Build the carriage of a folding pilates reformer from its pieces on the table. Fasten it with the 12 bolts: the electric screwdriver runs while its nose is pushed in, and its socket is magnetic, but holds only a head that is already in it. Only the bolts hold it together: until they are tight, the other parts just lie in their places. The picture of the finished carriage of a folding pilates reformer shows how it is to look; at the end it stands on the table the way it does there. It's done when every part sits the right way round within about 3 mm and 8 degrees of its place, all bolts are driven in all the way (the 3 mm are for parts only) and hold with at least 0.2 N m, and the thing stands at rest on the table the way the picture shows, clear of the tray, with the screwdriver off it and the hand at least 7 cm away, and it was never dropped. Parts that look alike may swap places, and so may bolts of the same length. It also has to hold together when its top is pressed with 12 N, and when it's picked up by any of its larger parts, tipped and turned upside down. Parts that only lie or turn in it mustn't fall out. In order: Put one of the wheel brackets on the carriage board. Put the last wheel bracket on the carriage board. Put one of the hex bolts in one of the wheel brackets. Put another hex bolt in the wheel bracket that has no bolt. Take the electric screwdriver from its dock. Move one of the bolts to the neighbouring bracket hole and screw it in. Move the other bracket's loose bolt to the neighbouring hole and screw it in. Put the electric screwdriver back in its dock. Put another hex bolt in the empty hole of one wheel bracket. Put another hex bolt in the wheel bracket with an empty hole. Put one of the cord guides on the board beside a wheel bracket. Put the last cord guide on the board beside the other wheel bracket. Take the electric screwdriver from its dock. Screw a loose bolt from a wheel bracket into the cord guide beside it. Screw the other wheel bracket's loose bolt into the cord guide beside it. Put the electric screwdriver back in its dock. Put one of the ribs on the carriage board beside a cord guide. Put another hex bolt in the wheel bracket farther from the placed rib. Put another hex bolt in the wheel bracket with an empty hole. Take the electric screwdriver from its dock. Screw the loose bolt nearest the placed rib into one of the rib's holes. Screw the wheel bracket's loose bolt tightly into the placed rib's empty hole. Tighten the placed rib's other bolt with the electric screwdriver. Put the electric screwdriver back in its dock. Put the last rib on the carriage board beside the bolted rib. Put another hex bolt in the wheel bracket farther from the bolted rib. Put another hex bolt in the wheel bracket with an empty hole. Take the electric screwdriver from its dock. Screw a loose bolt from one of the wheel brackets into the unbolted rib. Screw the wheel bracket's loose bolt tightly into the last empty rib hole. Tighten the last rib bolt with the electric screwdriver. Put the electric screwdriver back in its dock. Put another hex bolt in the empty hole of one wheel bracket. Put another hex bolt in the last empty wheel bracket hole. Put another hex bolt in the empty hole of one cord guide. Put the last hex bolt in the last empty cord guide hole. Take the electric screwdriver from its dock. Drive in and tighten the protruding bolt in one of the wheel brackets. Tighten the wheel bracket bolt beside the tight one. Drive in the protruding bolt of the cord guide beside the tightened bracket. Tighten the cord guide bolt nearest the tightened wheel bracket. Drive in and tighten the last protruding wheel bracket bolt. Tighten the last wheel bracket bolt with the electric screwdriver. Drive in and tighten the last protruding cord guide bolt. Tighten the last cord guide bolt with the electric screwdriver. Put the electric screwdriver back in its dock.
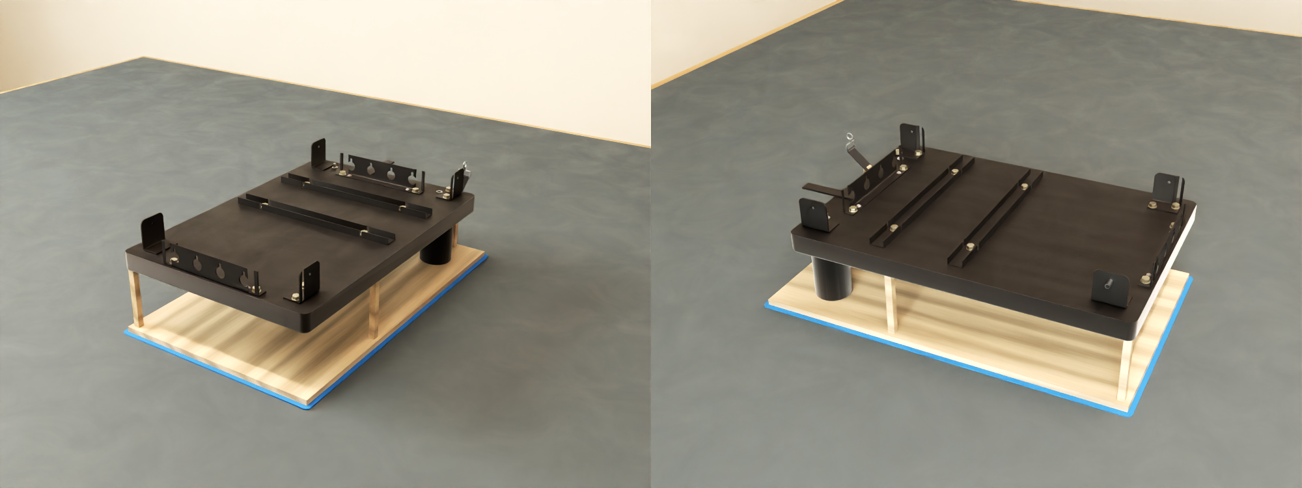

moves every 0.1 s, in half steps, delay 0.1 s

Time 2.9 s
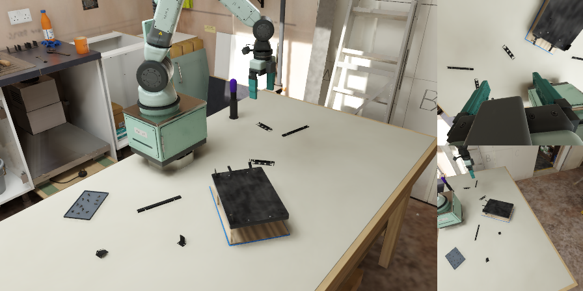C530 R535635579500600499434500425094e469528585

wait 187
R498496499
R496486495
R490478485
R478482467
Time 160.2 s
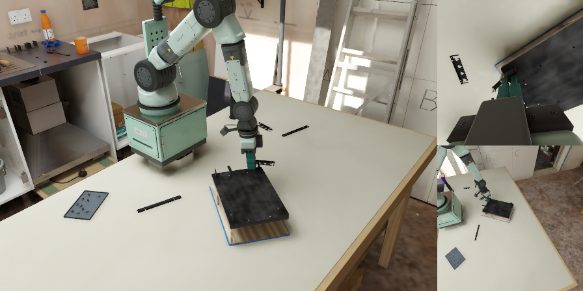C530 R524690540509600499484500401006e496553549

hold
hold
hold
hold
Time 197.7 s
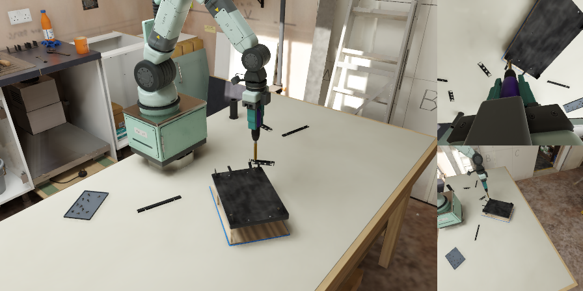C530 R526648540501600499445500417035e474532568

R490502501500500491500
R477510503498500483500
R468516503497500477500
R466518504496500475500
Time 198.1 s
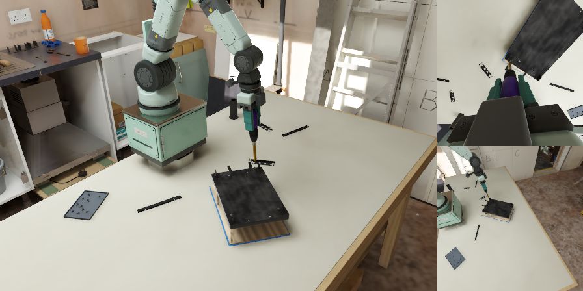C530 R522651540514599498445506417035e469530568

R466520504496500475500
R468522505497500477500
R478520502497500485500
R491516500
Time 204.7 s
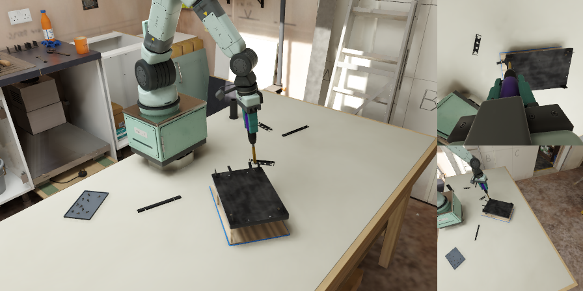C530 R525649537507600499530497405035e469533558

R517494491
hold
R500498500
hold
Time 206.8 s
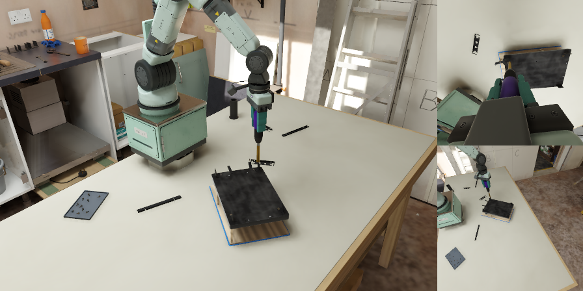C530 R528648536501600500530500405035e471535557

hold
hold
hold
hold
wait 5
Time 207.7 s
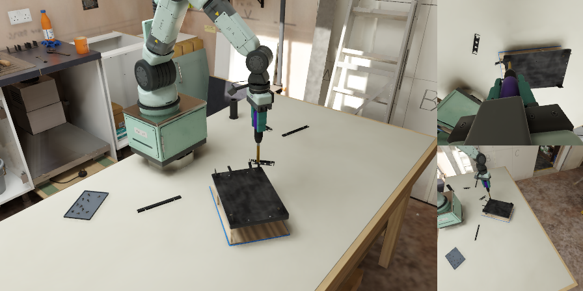C530 R528648536501600500530500405035e471535557

hold
hold
hold
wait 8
R500506500
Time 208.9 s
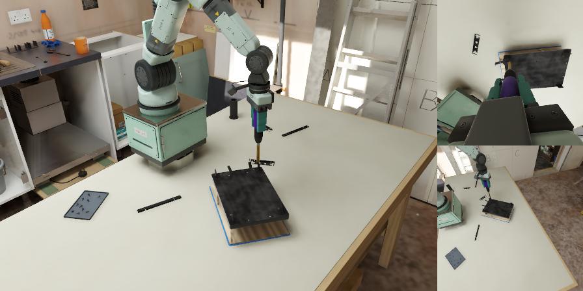C530 R528648536501600500530500405035e471535557

R498516499
R498524499
R498526499
R500520500
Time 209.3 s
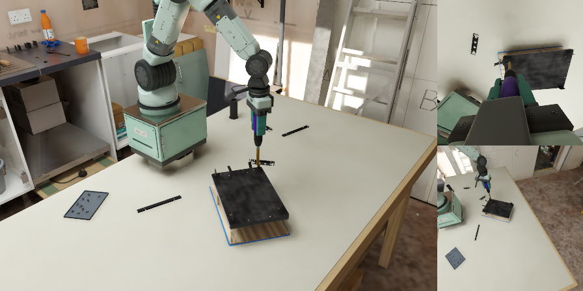C530 R528653536501600500530500405035e474536555

R503514502
R503508502
R502504501
R501502498
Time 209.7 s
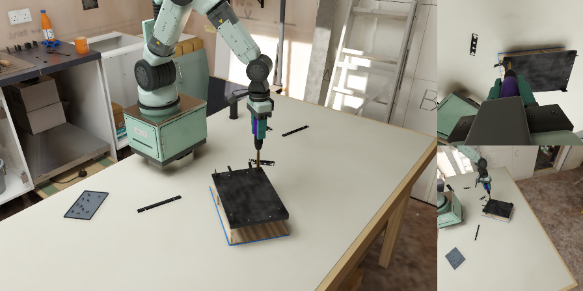C530 R529655536501600500530500405035e475537554

R500502500
R500502500
R500502500
hold
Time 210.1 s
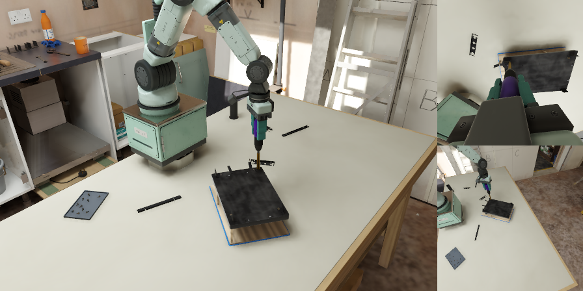C530 R529656536501600500530500405035e476538554

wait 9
R500500500
R501502498
R503502499
hold
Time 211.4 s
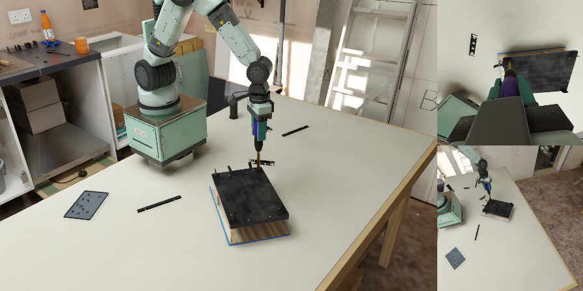C530 R529657536501600500530500405035e476538554

R500500500
R500502500
hold
hold
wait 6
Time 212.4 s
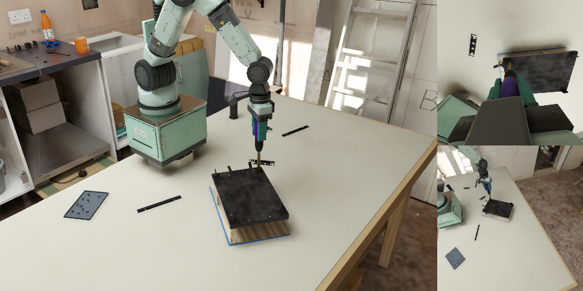C530 R529657536501600500530500405035e476538554

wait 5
R500500500
R500498500
hold
R499496502
R499498502
hold
R500500500
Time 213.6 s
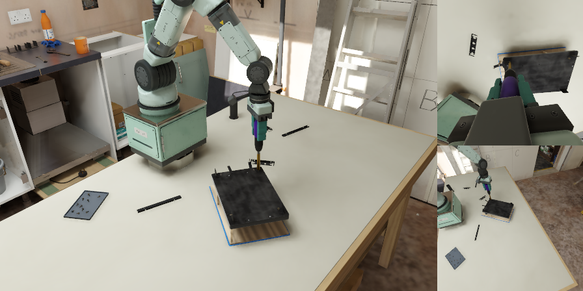C530 R529656536501600500530500405035e476538554

R500500500
hold
R500500500
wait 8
R500502500
R500506500
R500508500
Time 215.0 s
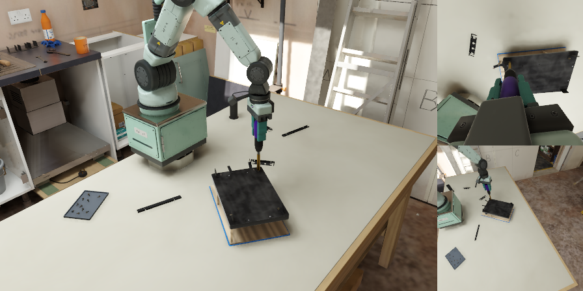C530 R529657536501600500530500405035e476538554

R500510500
hold
hold
hold
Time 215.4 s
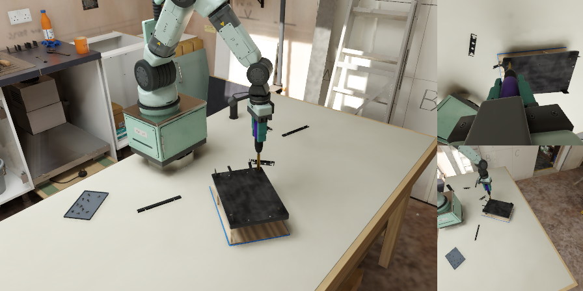C530 R529657536501600500530500405035e477538553

hold
hold
hold
hold
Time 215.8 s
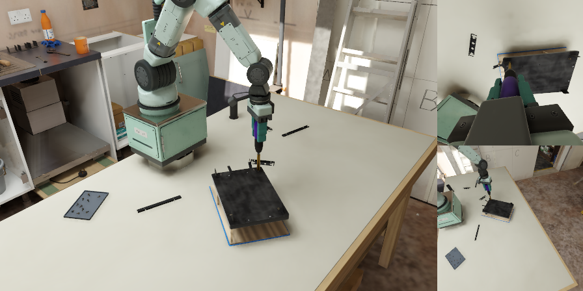C530 R529657536501600500530500405035e477538553

hold
R500506500
hold
hold
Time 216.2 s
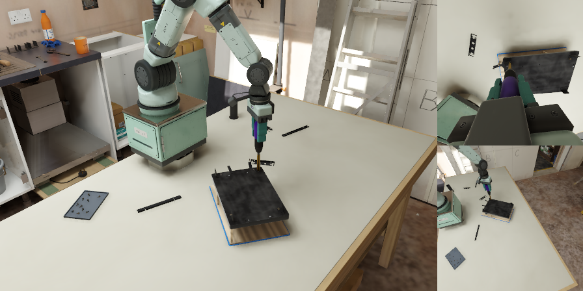C530 R529658536501600500530500405035e477538553

hold
R499502502
R499498502
hold
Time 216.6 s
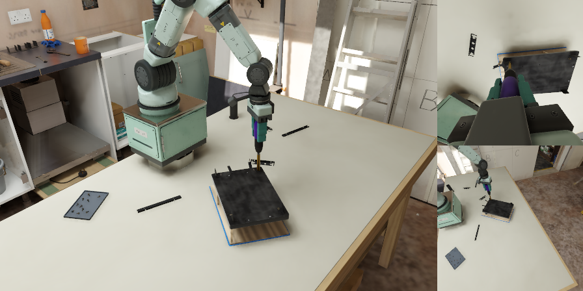C530 R529657536501600500530500405035e476538554

hold
R500502500
hold
hold
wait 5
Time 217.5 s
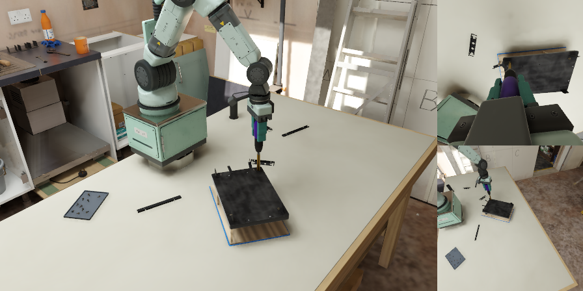C530 R529657536501600500530500405035e476538554

hold
hold
hold
hold
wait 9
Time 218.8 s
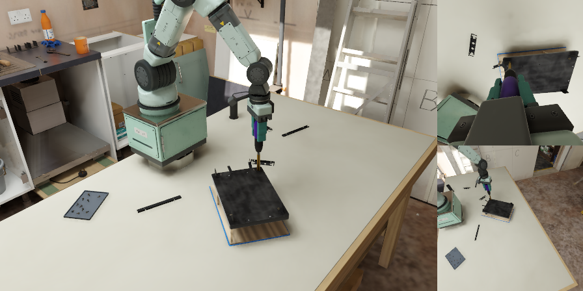C530 R529657536501600500530500405035e476538554

hold
hold
hold
hold
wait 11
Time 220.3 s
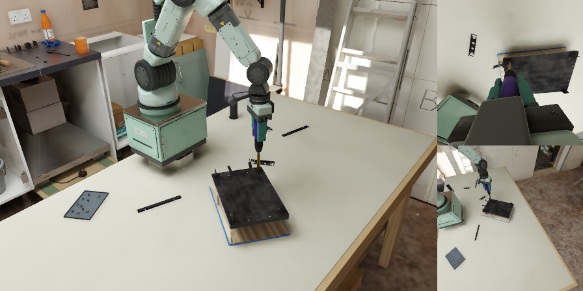C530 R529657536501600500530500405035e476538554

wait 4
R500498500
R500494500
R500488500
R500484500
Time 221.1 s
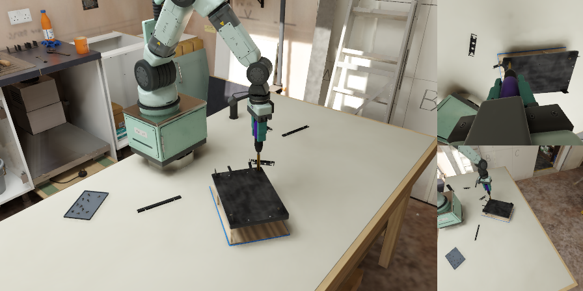C530 R529656536501600500530500405035e476538554

R498474499500502500500
R493460496500504500500
R496450484500512500500
R504450465500522500500
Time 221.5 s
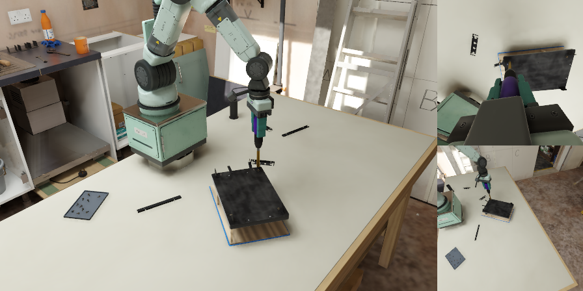C530 R528649534501600500526500403035e472535556

R516462440500536500500
R526474414500550500500
R531486400500562500500
R531488398500568500500
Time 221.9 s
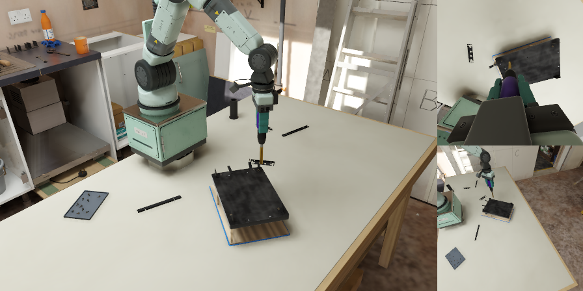C530 R533643519501600500492500400035e474538552

R528488394500572500500
R524486394500572500500
R516490399499566502500
R512492403499560502500
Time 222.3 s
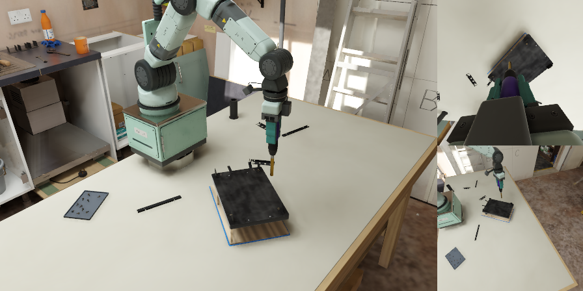C530 R538641497500600500444500417035e481547543

R508506417498546499500
R504522436498534499500
R502532460500522500500
R500532479500514500500
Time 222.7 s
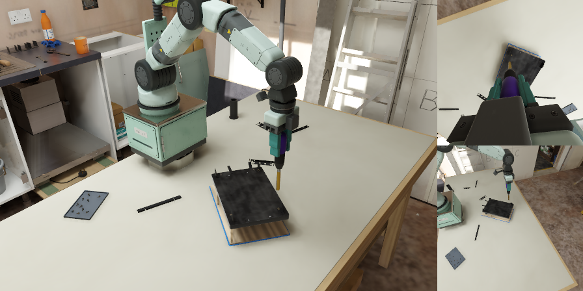C530 R539644483500600500425500434035e486555536

R501524494498508499500
R500510500
hold
hold
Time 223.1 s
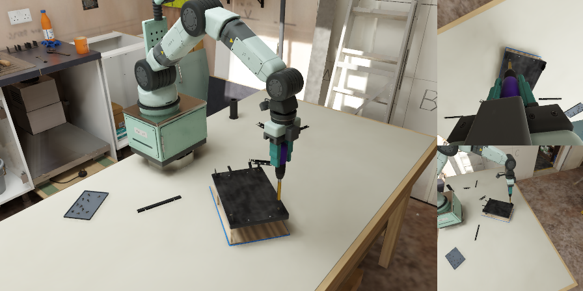C530 R539648482500600499421500438035e487556536

hold
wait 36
R503502499501500503500
R511510497502500508500
R521520496504500514500
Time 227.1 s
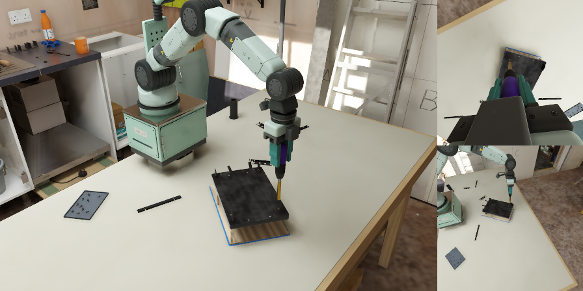C530 R539648482499600500422499438035e489558535

R525528493503500518500
R522532494504500516500
R513526498
R503516499501500503500
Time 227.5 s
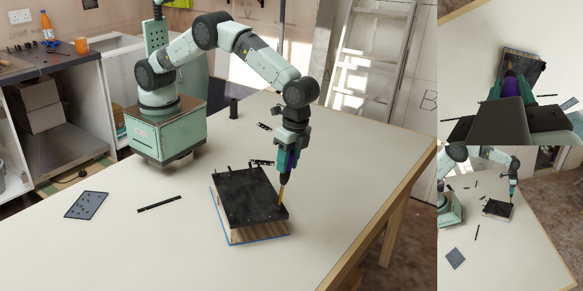C530 R544654481488599503422492438035e496569532

R500508500
hold
hold
hold
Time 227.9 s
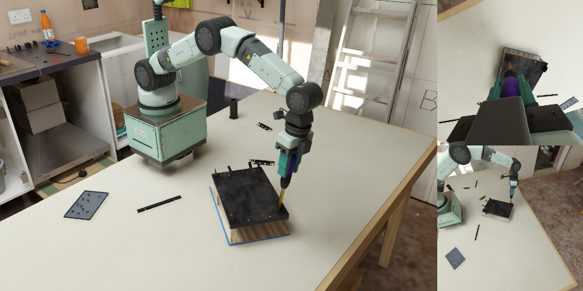C530 R544656481487599503422492438035e496570532

hold
hold
hold
hold
hold
R498498499
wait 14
R500500500
hold
R500502500
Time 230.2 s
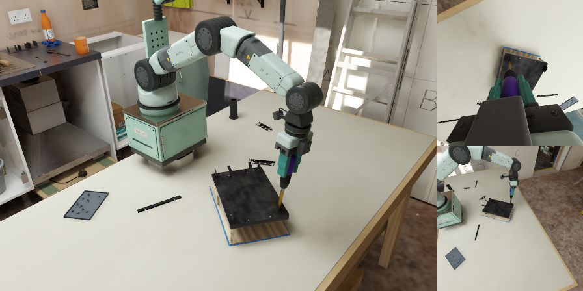C530 R544656481487599503422492438035e496570532

hold
hold
R500500500
hold
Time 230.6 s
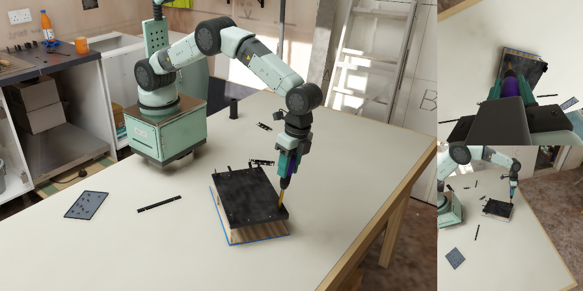C530 R544656481487599503422492438035e496570532

hold
hold
hold
hold
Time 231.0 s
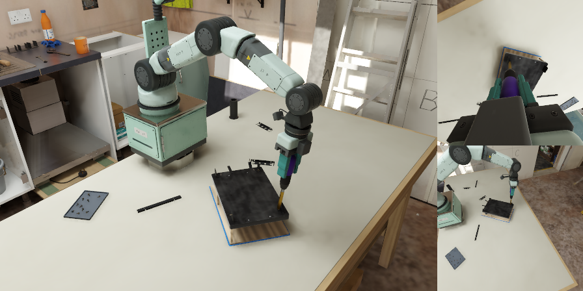C530 R544656481487599503422492438035e496570532

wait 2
R500500500500498500500
R499500502503488499500
R499500502504472498500
R500500500505462499500
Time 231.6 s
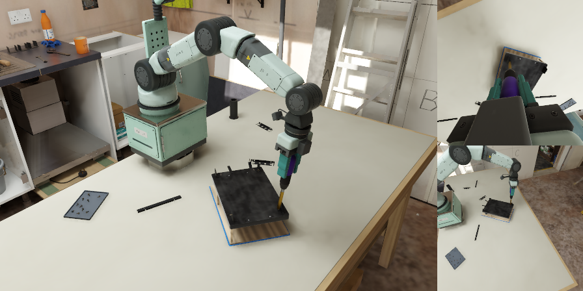C530 R544657481487599503428493431035e496570532

R500498500505460499500
R500498500505460499500
R500498500504460498500
R499498497505460499500
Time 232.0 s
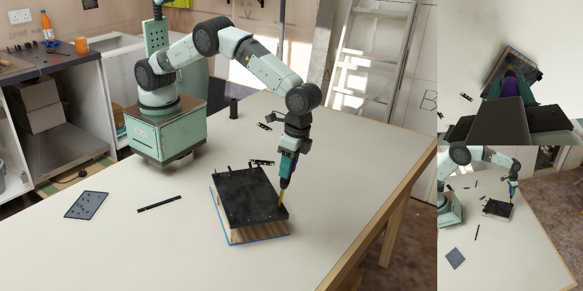C530 R544657481488599503455497411035e495570530

R500498500505460499500
R500498500505460499500
R502498501505460499500
R498498499505462499500
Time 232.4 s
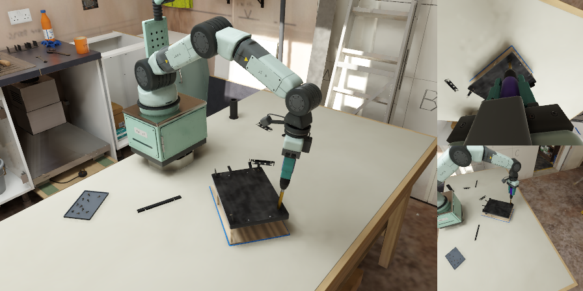C530 R544657481487599503479501402035e493570529

R500498500504460498500
R500498500503472499500
R502500501
R500502500500498500500
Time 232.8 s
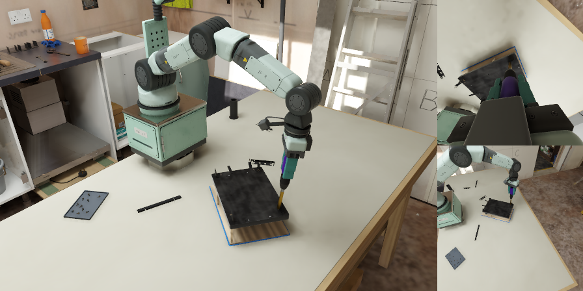C530 R544657481487599503498503400035e493570528

hold
hold
R500498500
hold
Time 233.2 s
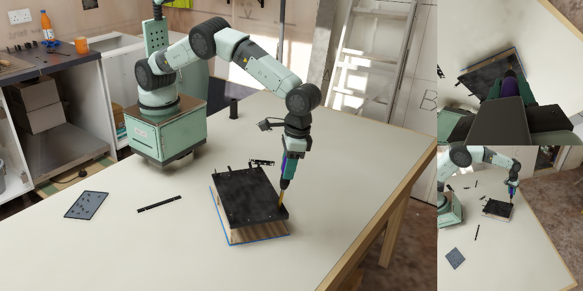C530 R544657481488599503498503400035e492570528

Re506500506
hold
hold
hold
hold
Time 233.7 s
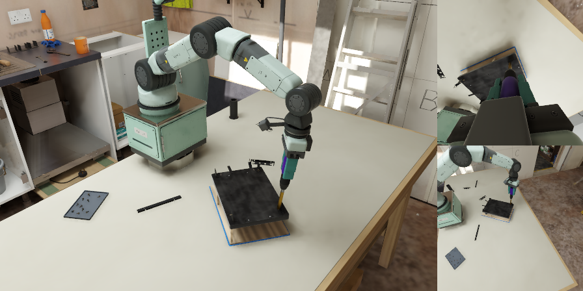C530 R544657481487599503498503400035e493570529

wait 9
R497494501501500498500
R493482501499500495500
R489470499497500489500
R490464494498500487500
